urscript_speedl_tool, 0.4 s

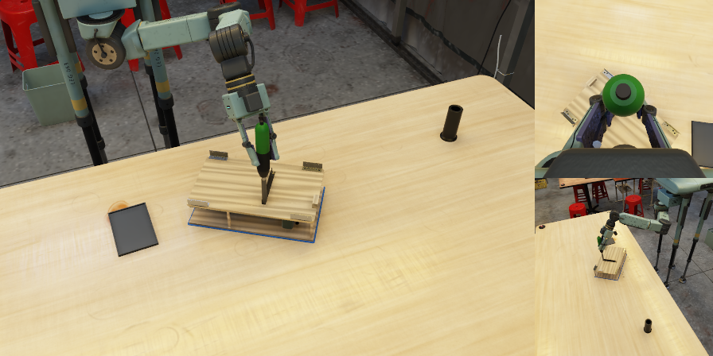R -31 736 864, 27 83 -48, -87 0 -49, 30. Base. Camera 1713, -2 68 73, 100 3 0

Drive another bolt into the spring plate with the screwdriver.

speedl(in_tool([0.001, 0.000, -0.002, 0.24, -0.01, -0.35]), a=5)
rq_move(252)
set_base([0.000, 0.000, 0.000])
